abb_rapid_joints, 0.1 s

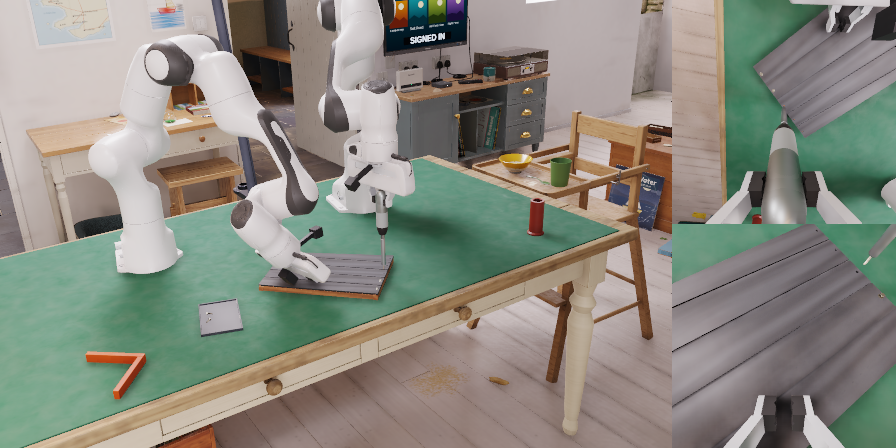R joints 35 28 -4 132 90 35 26, 470 -60 35, -5 62 -78, 98 18 8, 12. L joints 37 7 -10 127 1 46 -53, 540 112 222, 0 0 -100, -98 -18 0, 30. Camera 1823 -744 797, -81 45 -38, 51 86 -5
T_ROB_R: MoveAbsJ [35.1,28.1,-3.7,131.8,90.4,35.4,25.9], vmax, fine, tool0;
T_ROB_R: g_MoveTo 11.6;
T_ROB_L: MoveAbsJ [36.9,7.1,-9.6,127.2,1.3,46.0,-53.5], vmax, fine, tool0;
T_ROB_L: g_MoveTo 30.0;

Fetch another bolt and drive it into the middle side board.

T_ROB_R: MoveAbsJ [35.1,28.5,-3.6,131.7,90.8,35.2,25.4], vmax, fine, tool0;
T_ROB_L: MoveAbsJ [36.7,7.5,-9.6,127.6,1.4,45.2,-53.8], vmax, fine, tool0;
T_ROB_L: g_MoveTo 0.2;
